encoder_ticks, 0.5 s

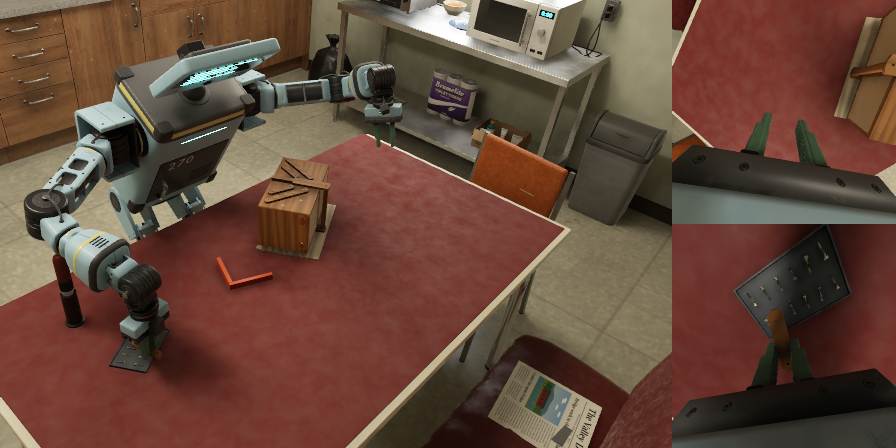R joints 118 61 -97 75 91 -81 0, 561 -482 62, 0 0 -100, -25 97 0, 18. L joints 122 63 -62 93 85 -107 -34, 540 428 303, 25 0 -97, -85 -48 -22, 34. Torso joints 361. Base. Camera 1471 -955 1174, -50 63 -59, 74 67 8
3386,2740,948,2906,3083,1129,2049,18,3439,2769,1343,3107,3018,830,1664,34,361,0,0,2048

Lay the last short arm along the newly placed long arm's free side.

3403,2737,966,3007,3072,1096,2063,0,3435,2794,1349,3097,3018,826,1628,34,361,0,0,2048
